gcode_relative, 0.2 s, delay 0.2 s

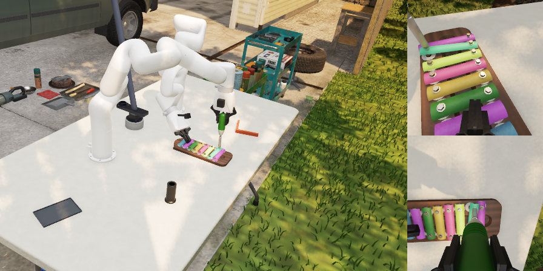R 483 59 189, 8 -2 -100, 100 4 8, 35. L 331 -3 49, 78 -26 -56, -31 -95 1, 0. Camera 1058 -1475 1010, -35 80 -49, 88 46 12

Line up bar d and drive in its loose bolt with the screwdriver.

T1 G91 G1 X0.0 Y0.0 Z0.0 A0.0 B0.0 C0.0 S25.6
T2 G91 G1 X0.0 Y0.0 Z0.0 A0.0 B0.0 C0.0 S0.7
